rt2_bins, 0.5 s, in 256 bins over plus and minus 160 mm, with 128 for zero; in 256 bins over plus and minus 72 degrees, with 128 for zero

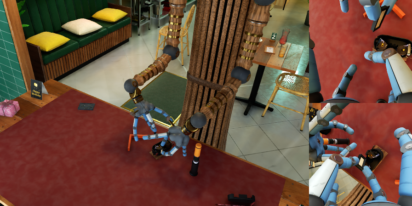R 557 -98 194, 12 64 -76, -58 -58 -57, 18, tips 0 -18 178, 115 0 177, 0 20 178, -115 0 177. L 613 5 142, 22 -54 -81, -80 -57 16, 36, tips 0 28 179, 147 0 157, 0 -28 179, -146 0 158. Base. Camera 1633 504 1267, -71 -40 -58, -51 86 4

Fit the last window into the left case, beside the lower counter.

0 115 148 118 93 118 176 251 128 128 128 128 128 128 128 128 128 128 128 128 128 191 139 150 159 184 208 128 128 128 128 128 128 128 128 128 128 128 128 128 128 128
